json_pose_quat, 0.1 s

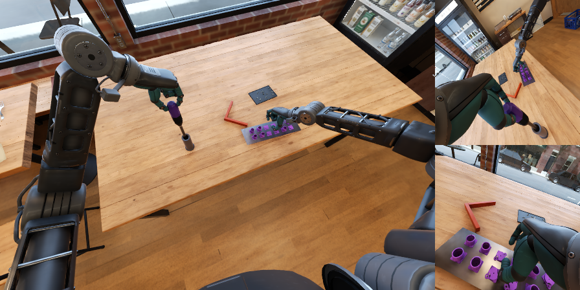R 551 -384 40, -7 26 -96, 100 5 -5, 20, tips 17 23 107, 17 71 108, 7 44 74, -10 40 66. L 547 45 331, 0 0 -100, -26 97 0, 15, tips 15 -26 124, 16 -66 125, 7 -45 63, -11 -43 56. Base. Head -15 66. Camera 218 -15 703, 40 -10 -91, -25 -97 0
{"right": {"position": [0.551, -0.384, 0.040], "rotation": [0.114, -0.686, -0.715, -0.071], "gripper": 0.020, "thumb": [0.017, 0.023, 0.107], "index": [0.017, 0.071, 0.108], "middle": [0.007, 0.044, 0.074], "ring": [-0.010, 0.040, 0.066]}, "left": {"position": [0.547, 0.045, 0.331], "rotation": [0.001, 0.130, -0.992, 0.001], "gripper": 0.015, "thumb": [0.015, -0.026, 0.124], "index": [0.016, -0.066, 0.125], "middle": [0.007, -0.045, 0.063], "ring": [-0.011, -0.043, 0.056]}, "base": [0.000, 0.000, 0.000], "head": [-0.256, 1.149]}

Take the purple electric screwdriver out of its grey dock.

{"right": {"position": [0.552, -0.384, 0.040], "thumb": [0.016, 0.023, 0.107], "index": [0.016, 0.071, 0.108]}, "left": {"position": [0.547, 0.045, 0.332], "gripper": 0.000, "thumb": [0.020, -0.059, 0.111], "index": [0.021, -0.033, 0.111]}, "head": [-0.255, 1.149]}
